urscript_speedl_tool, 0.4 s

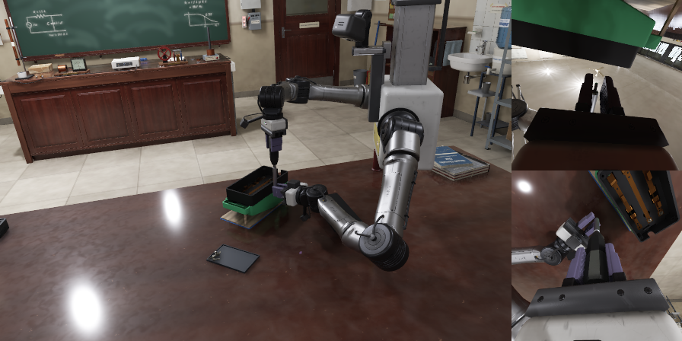R 36 476 1270, 0 100 1, -38 -1 93, 29. L 44 647 1262, -75 11 65, -66 0 -75, 16. Base. Camera 779, -2 41 91, 100 6 0

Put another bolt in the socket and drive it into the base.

speedl(in_tool([-0.006, 0.011, -0.044, 0.00, 0.00, 0.00]), a=5) # right
rq_move(254) # right
speedl(in_tool([0.001, -0.001, -0.012, 0.00, 0.00, 0.00]), a=5) # left
rq_move(213) # left
set_base([0.000, 0.000, 0.000])
